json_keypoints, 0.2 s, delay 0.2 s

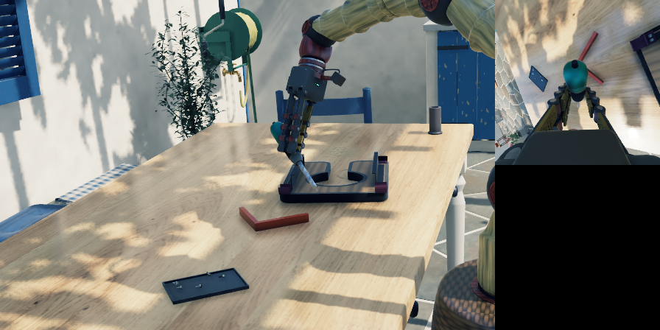R 535 -229 183, 15 46 -87, -24 -84 -49, 30. Base. Camera 21 1320 591, 36 -89 -26, -93 -36 -8
{"arm": {"points": [517.2, -284.8, 288.3, 540.9, -208.4, 195.4, 529.1, -250.2, 171.3]}, "base": [0.0, 0.0, 0.000]}

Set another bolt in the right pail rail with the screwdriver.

{"arm": {"points": [461.7, -371.7, 303.0, 495.1, -305.8, 207.9, 494.9, -323.1, 198.0]}, "base": [0.0, 0.1, 0.000]}
